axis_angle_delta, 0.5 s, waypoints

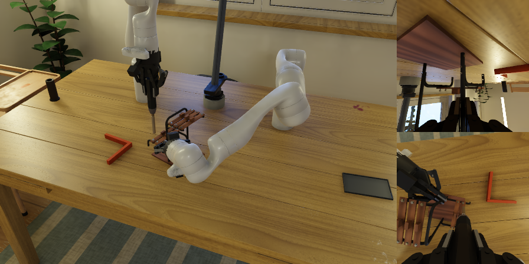R 428 -83 274, 0 0 -100, -9 -100 0, 30. L 472 -7 96, -69 -59 -42, 64 -76 0, 6. Camera 1344 449 814, -77 -30 -57, -36 93 -1

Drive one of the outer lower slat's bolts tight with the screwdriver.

right position: 0.0 0.0 0.1; gripper: 2.0
left position: -0.1 0.1 -0.8; rotation: 0.65 -0.75 0.13 0.6; gripper: 0.0
